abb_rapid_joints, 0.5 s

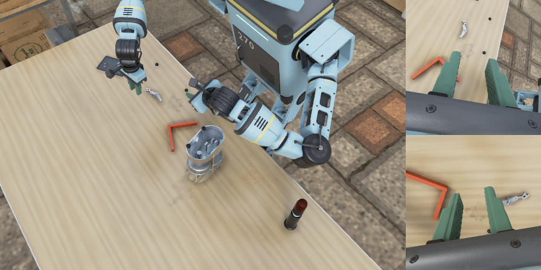R joints 122 32 -117 87 -76 72 40, 539 -196 235, 2 0 -100, 17 -98 0, 28. L joints 83 43 -55 113 107 -64 -12, 428 50 375, -3 -82 -57, -96 -14 25, 32. Torso joints 480. Base. Camera 894 725 1327, -33 -45 -83, -80 60 0
T_ROB_R: MoveAbsJ [121.5,31.9,-116.6,87.2,-76.1,72.0,40.3], vmax, fine, tool0;
T_ROB_R: g_MoveTo 28.4;
T_ROB_L: MoveAbsJ [83.0,42.8,-54.9,113.0,107.4,-64.4,-11.8], vmax, fine, tool0;
T_ROB_L: g_MoveTo 32.2;
Set_torso [480.4];
Set_base [0.0,0.0,0.0];

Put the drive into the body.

T_ROB_R: MoveAbsJ [121.5,31.8,-116.6,87.1,-76.1,72.0,40.2], vmax, fine, tool0;
T_ROB_L: MoveAbsJ [83.0,42.8,-54.9,112.9,107.4,-64.4,-11.9], vmax, fine, tool0;
Set_base [7.5,-76.2,0.1];
